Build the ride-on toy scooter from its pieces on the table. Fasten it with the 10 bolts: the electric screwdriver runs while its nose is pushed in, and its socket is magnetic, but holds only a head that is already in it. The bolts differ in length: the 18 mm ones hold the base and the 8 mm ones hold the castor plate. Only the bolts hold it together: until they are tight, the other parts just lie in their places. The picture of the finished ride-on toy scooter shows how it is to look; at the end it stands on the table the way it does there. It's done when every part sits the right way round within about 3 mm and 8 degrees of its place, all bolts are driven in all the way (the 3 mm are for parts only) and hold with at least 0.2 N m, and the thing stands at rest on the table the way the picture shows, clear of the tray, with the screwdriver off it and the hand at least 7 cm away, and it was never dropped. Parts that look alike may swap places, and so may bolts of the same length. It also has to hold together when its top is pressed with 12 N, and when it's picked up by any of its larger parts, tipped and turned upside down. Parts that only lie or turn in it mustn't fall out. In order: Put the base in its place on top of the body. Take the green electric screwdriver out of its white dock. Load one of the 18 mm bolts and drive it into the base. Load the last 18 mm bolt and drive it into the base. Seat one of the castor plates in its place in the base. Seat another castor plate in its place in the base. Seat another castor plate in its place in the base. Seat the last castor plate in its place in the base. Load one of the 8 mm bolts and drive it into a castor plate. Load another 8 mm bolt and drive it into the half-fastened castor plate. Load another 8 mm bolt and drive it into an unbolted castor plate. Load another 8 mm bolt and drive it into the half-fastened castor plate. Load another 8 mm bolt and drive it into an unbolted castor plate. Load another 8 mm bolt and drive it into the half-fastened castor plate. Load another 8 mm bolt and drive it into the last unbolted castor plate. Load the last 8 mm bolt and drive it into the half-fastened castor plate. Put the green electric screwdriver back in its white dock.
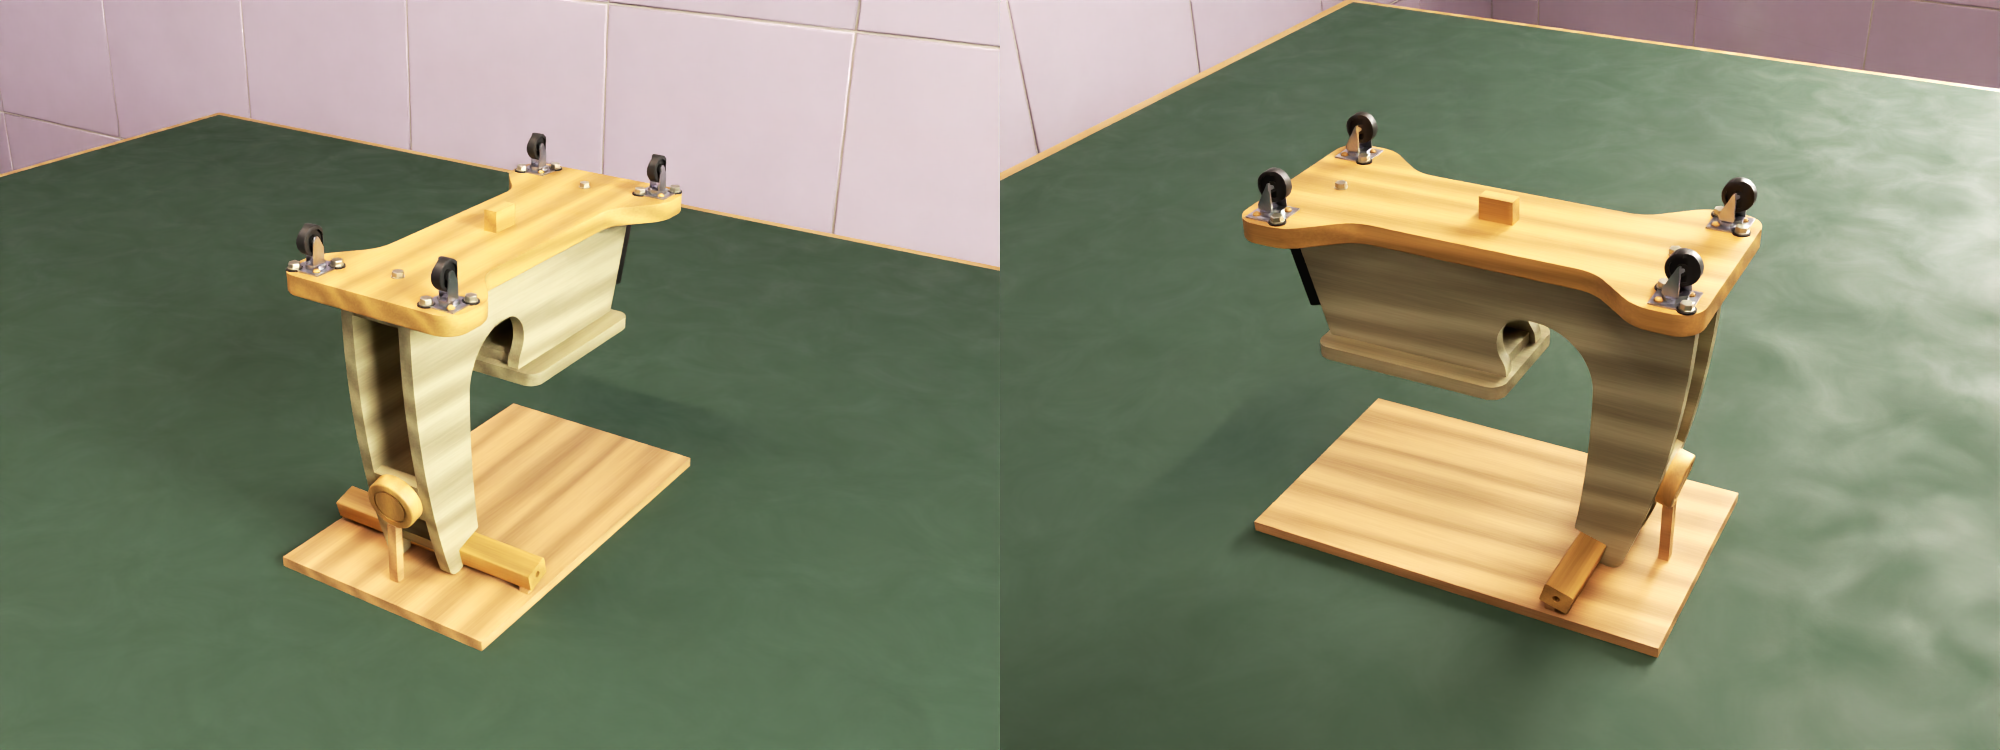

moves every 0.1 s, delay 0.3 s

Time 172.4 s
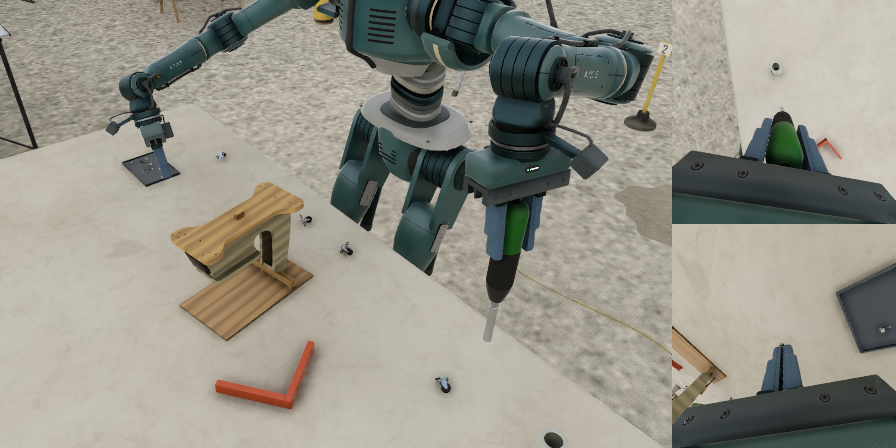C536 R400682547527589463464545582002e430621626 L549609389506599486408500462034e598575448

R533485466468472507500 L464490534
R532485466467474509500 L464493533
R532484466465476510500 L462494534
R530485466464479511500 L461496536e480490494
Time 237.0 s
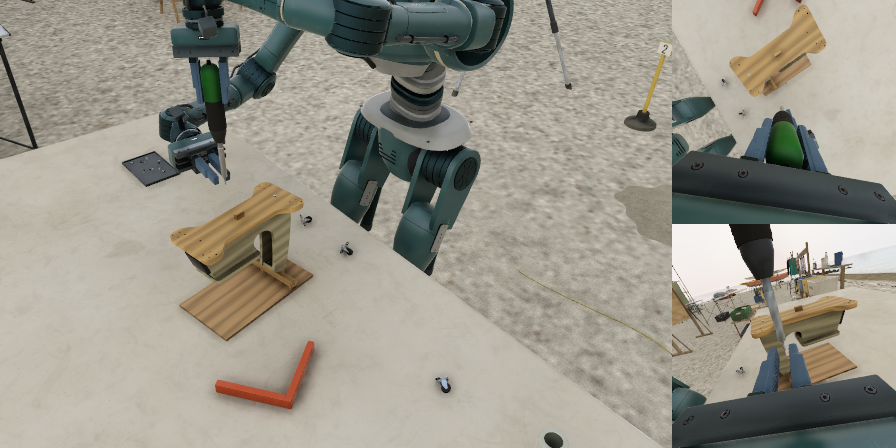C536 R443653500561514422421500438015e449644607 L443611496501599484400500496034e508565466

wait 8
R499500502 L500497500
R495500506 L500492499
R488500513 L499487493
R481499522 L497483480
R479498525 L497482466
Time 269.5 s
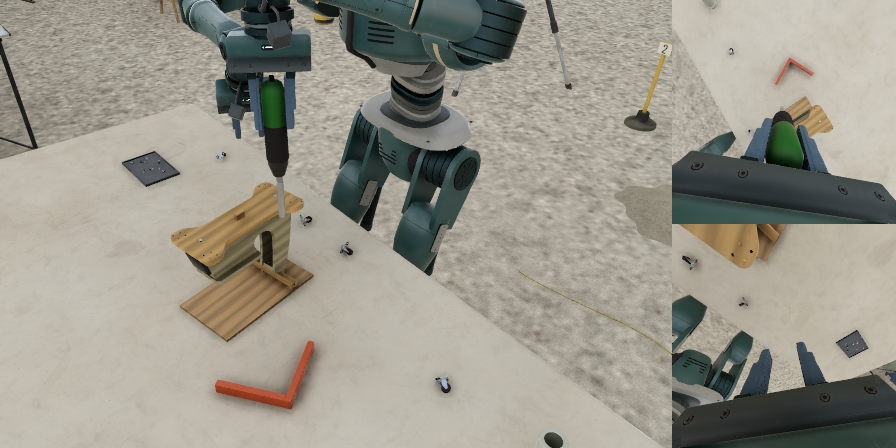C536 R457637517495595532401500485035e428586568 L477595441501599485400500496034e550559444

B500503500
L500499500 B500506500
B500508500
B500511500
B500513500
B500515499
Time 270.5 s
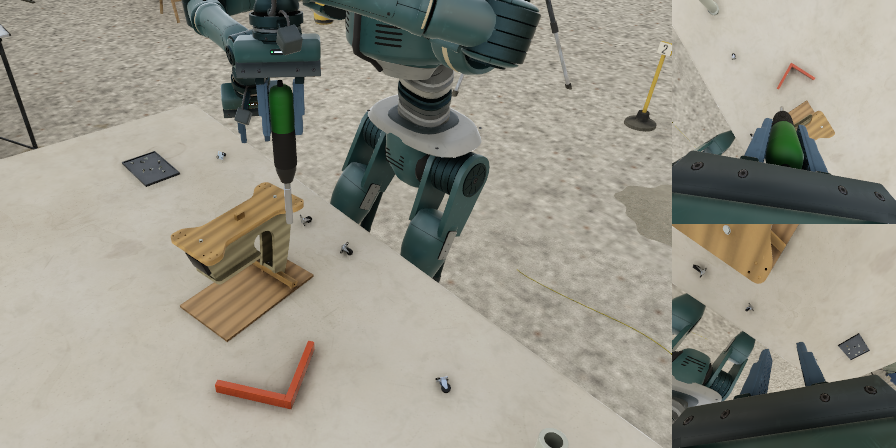C536 R461637512495595532401500485035e432586563 L480595436501599485400500496034e554559439

B500526499
B500528499
B500530500
B500531500
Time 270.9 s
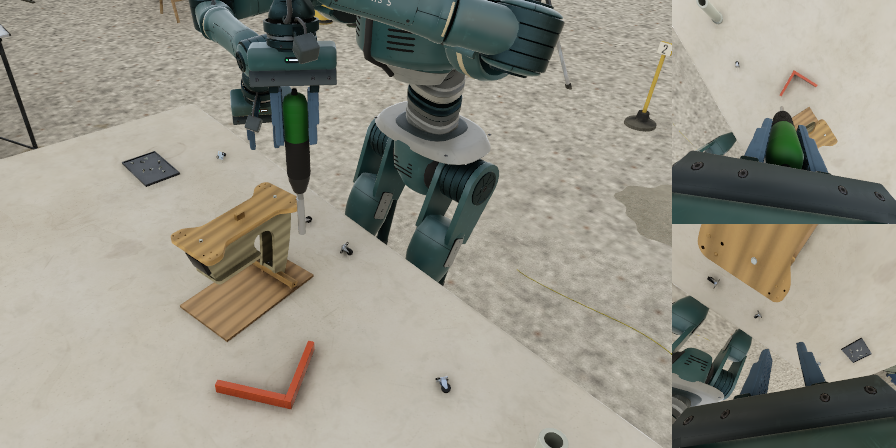C536 R466638505496595532401500485035e437586556 L486595428501599485400500496034e559559432

B500533499
B500534499
B500536500
B500537500
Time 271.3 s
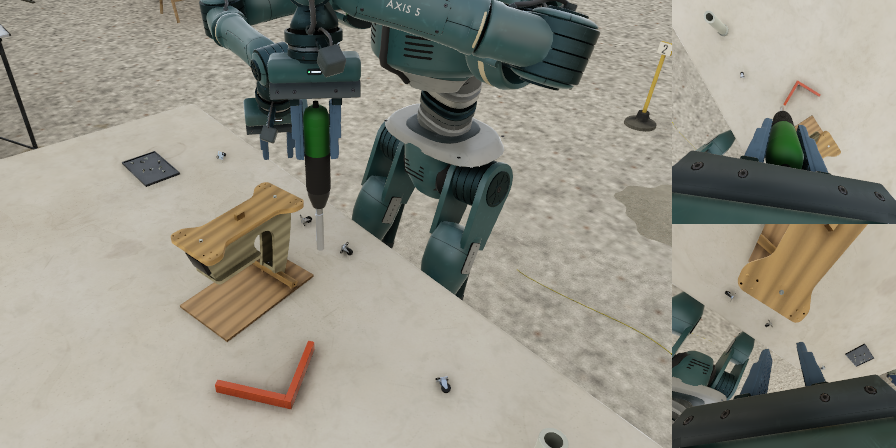C536 R474637495496595532401500485035e445586546 L493595418501599485400500496034e567559422

B500538499
B500539499
B500539499
B500540499
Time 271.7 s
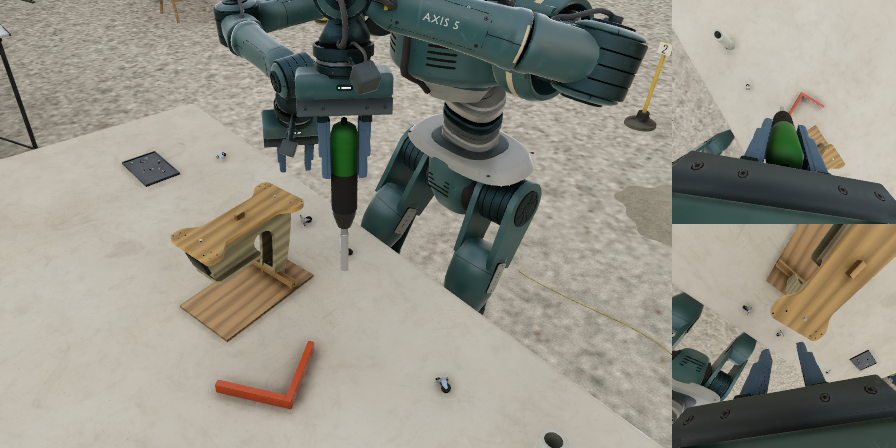C536 R483637483496595532401500485035e454586534 L503595406501599485400500496034e576559410

B500541499
B500541500
B500541500
B500541499
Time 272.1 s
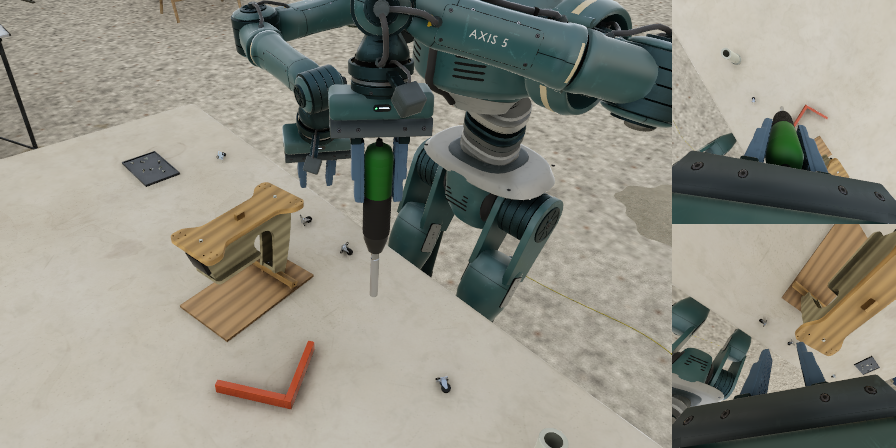C536 R493637470496595532401500486035e464586521 L512595393501599485400500497034e586559396

B500541499
B500540499
B500540499
B500539499
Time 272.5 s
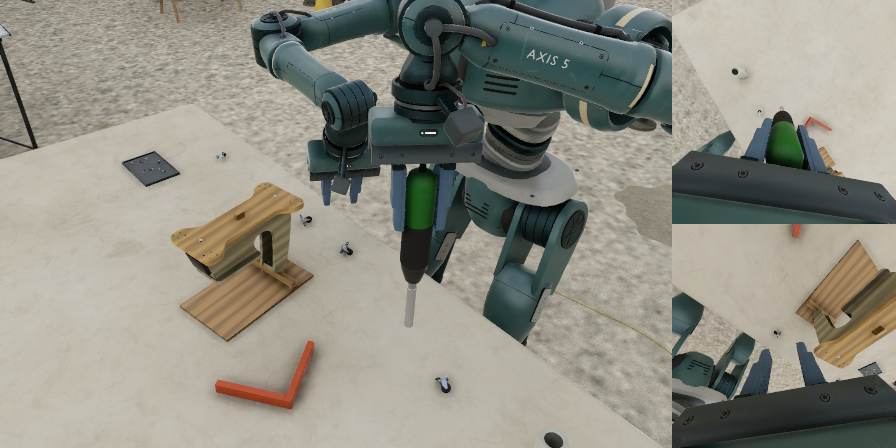C536 R504637456496595532401500486035e475586507 L523595379501599485400500497034e596559382

B500539500
B500538500
B500537499
B500535499
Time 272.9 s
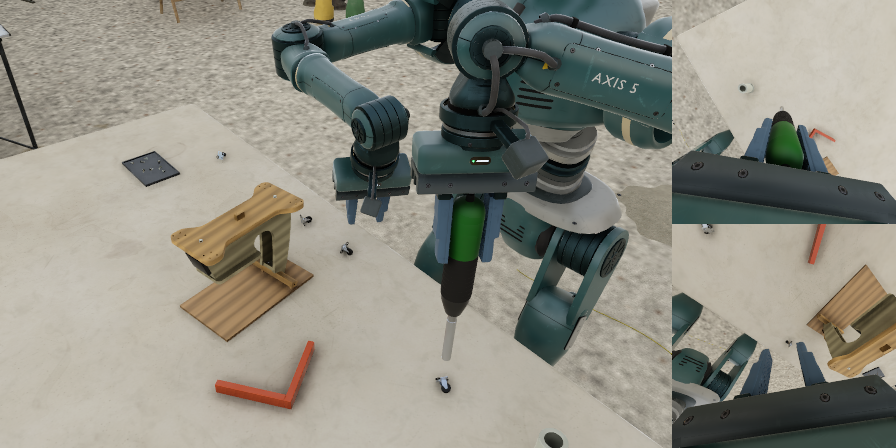C536 R514637442496595532401500486035e485586494 L533595366501599485400500497034e606559369

B500534500
B500533500
B500532499
B500530499
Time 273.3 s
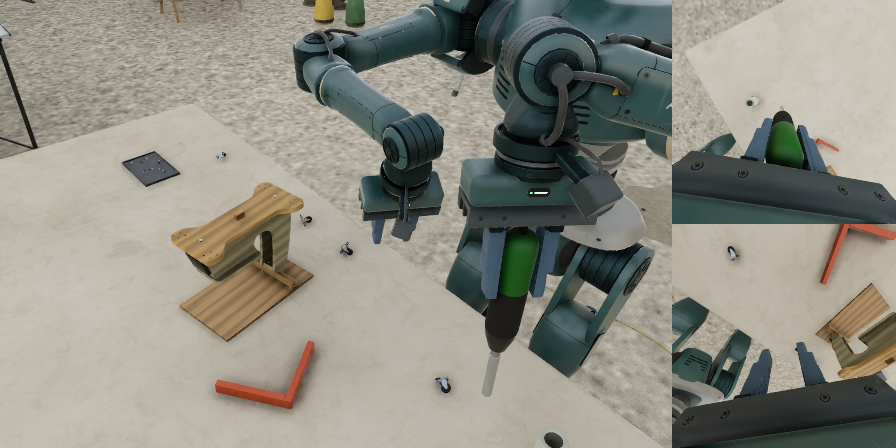C536 R523637430496595532401500486035e495586481 L542595353501599485400500497034e615559356

B500528500
B500526500
B500524499
B499522499
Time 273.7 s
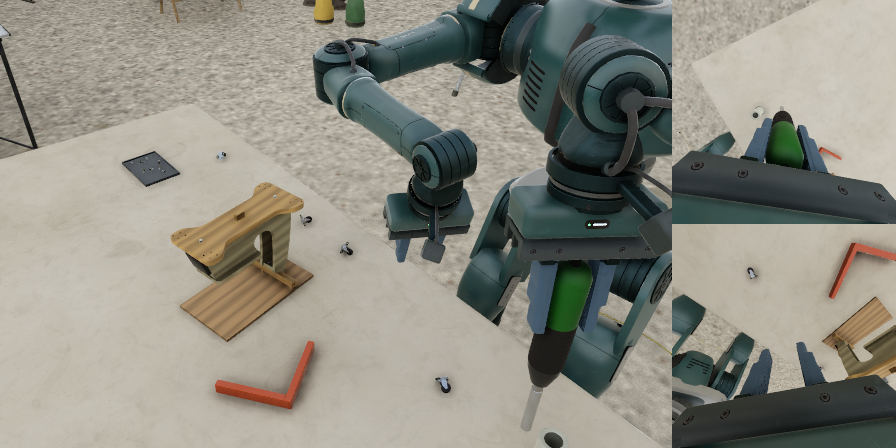C536 R531637419496595532401500486035e503586470 L550595342501599485400500497034e623559345

B499519500
B500517500
B501515500
R500500500 B500513500
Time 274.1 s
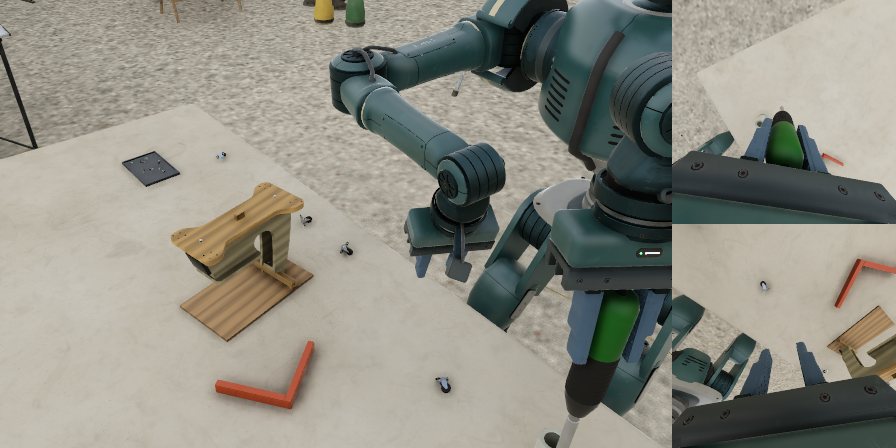C536 R538638411496595532401500487035e510586462 L556595334501599485400500498034e630559337

B500511500
B500508500
B500505500
B500503500
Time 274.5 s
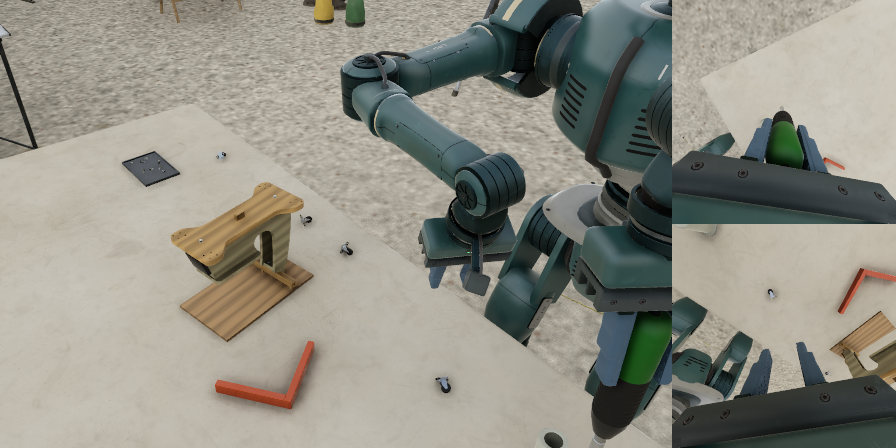C536 R542638405496595532401500487035e513586457 L560596329501599485400500497034e634559331

hold
hold
hold
hold
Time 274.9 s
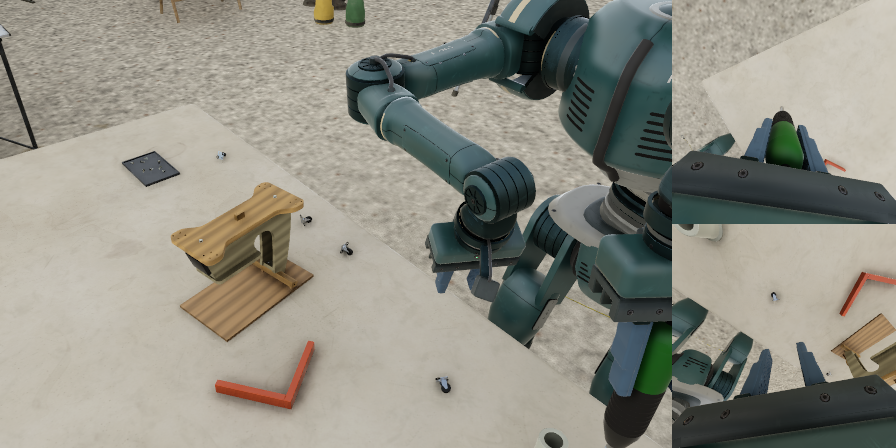C536 R543637403496595532401500487035e515586455 L562595327501599485400500497034e635559329

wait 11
R500502500
R501505499e500497499
R502514498e501494497 Le500500500
R503524496e503494494
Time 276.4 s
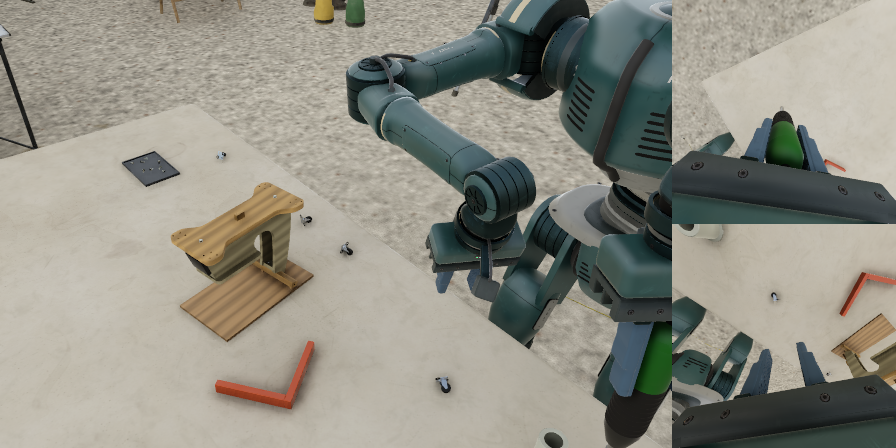C536 R543637403496595532401500487035e515586455 L562595327501599485400500497034e635559329

R504535496e505501493 Le501497499
R504544498
R503546498
R503550498500499500500
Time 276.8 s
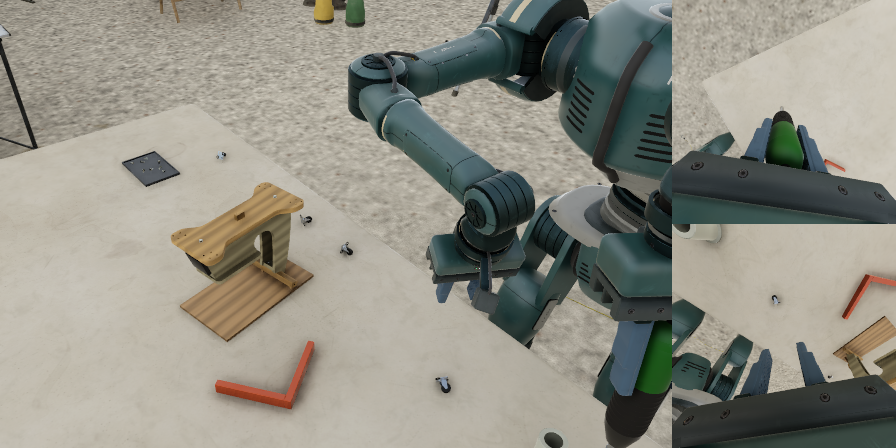C536 R544643402496595532401500487035e516584453 L562595327500599485400500497034e635560330

R502548497
R502547497
R502544499
R501540503
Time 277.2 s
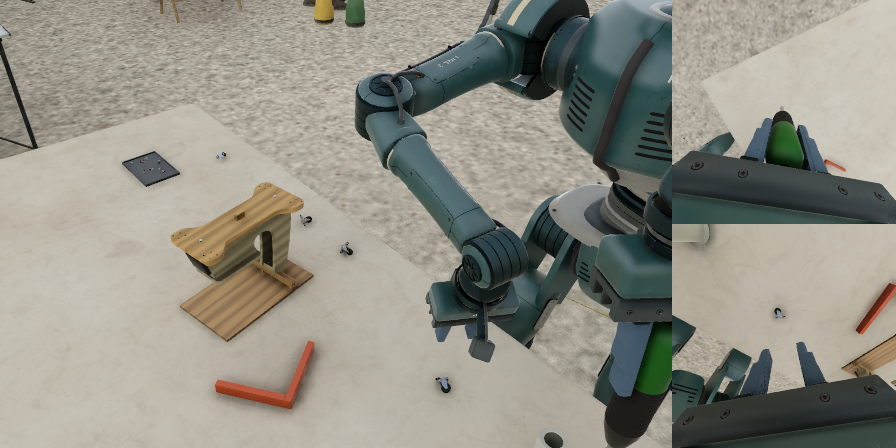C536 R545663401496595532401500486035e519593451 L562596327501599485400500498034e635559329

R501531504
R500520504
R500509502
R499503501
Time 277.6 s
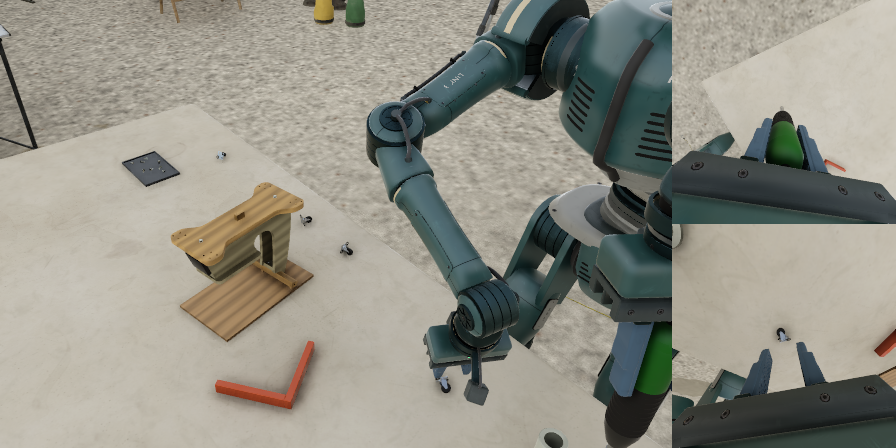C536 R546684401496594532401500486035e523605449 L562595327501599485400500497034e635559329

hold
hold
hold
hold
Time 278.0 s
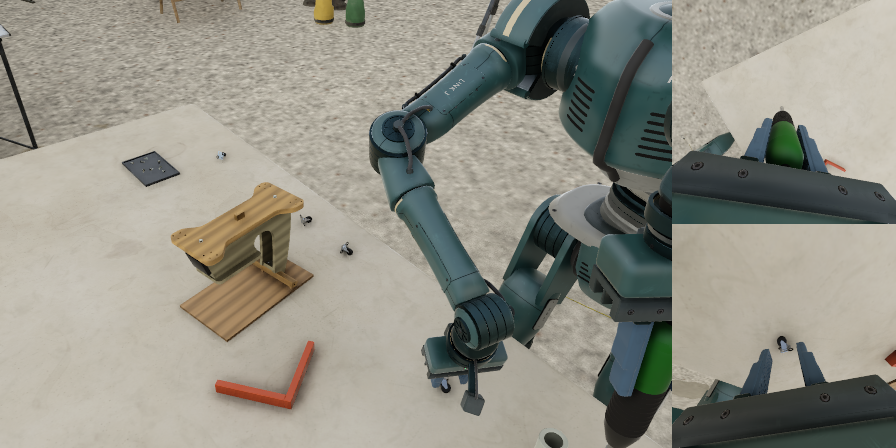C536 R546688402496595532401500486035e524606449 L562595327501599485400500497034e635559329

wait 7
R500501500
R501503501500499500500
R502504501
R502504501
R502504502
R502505502
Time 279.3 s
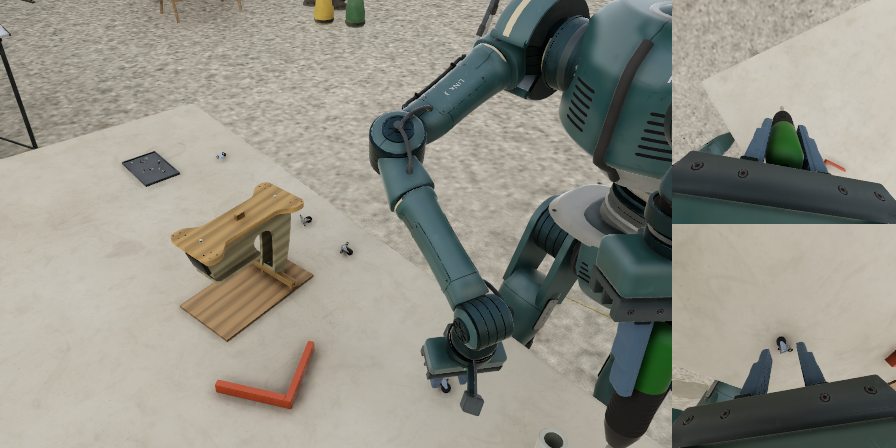C536 R546688402495595532401500485035e524606449 L562595327501599485400500497034e635559329

R501505502
R500505502
R499506502
R498506502
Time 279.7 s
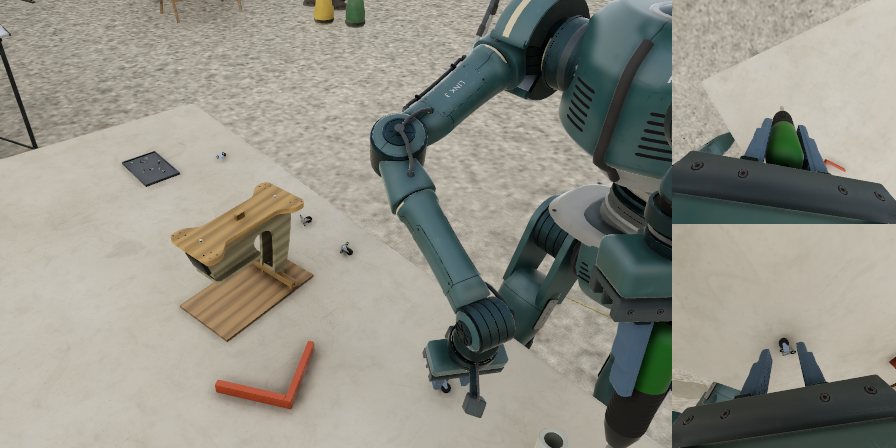C536 R547690403495595532401500485035e524607449 L562595327501599485400500497034e635559329

R498506501500499500500
R499505501
R500505501
R500506501
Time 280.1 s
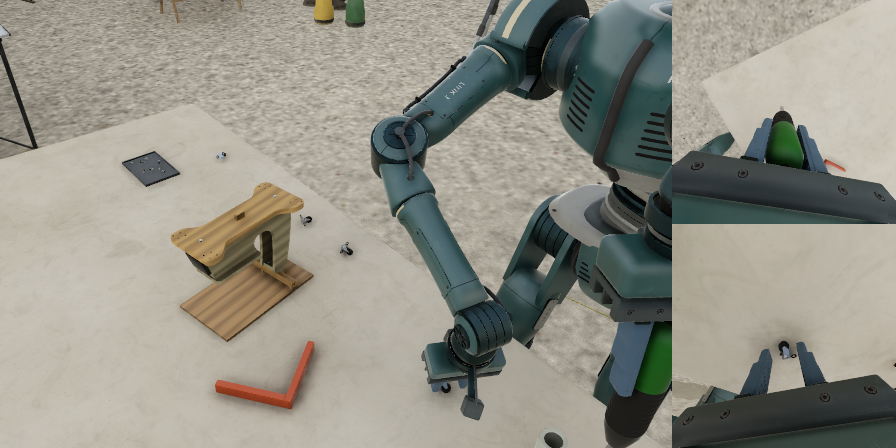C536 R546693403495595532401500485035e525609450 L562595327501599485400500497034e635559329

R500506502
R500505502
R500504502
R500503501
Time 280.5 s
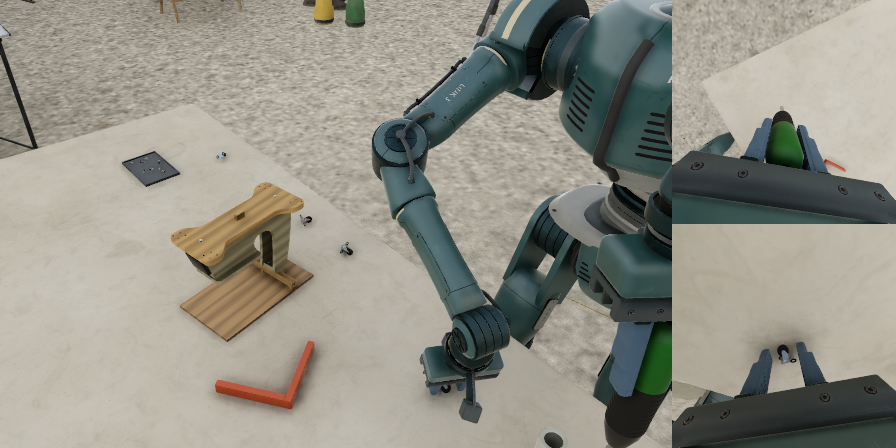C536 R546695404495595532401500484035e525610450 L562595327501599485400500497034e635559329

R500500500
hold
hold
hold
hold
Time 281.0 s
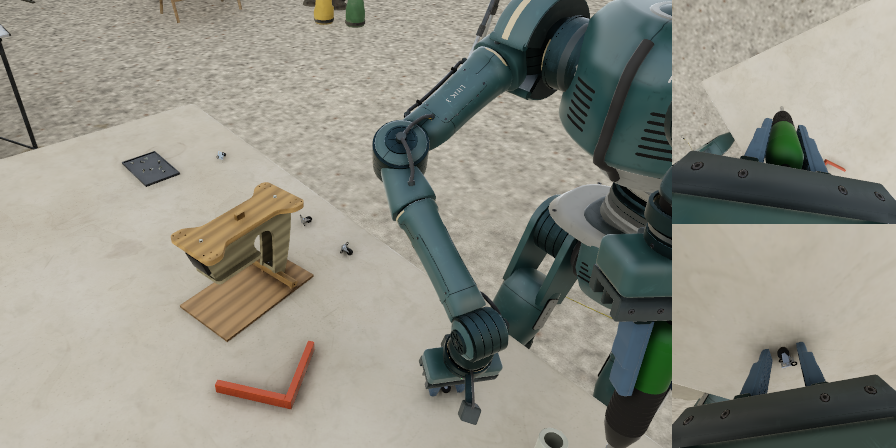C536 R546696404495595532401500484035e525611450 L562595327501599485400500497034e635559329

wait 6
R500500500500500500465
hold
hold
hold
hold
hold
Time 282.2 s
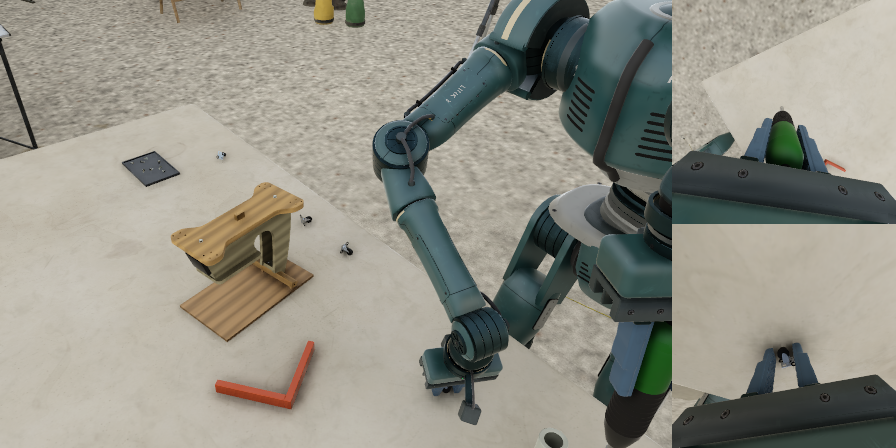C536 R546696404495595532401500484016e525611450 L562595327501599485400500497034e635559329

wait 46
R501499500
R500494500
R499487500498500500500
R497477499493500497500
R492470498487499493500
